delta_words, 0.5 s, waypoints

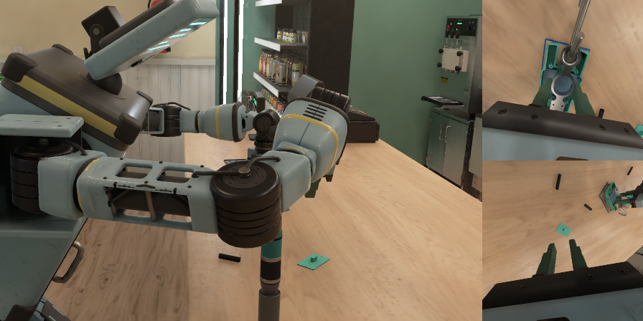R 148 338 1080, -5 86 51, -9 -51 85, 26. L 81 506 1579, 0 100 0, 68 0 -74, 40. Base. Camera 578, 1 26 97, 100 -2 0

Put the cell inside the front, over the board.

R right 0 L left 2 down 4 near 1 tipaway 0 close 10 B500501500
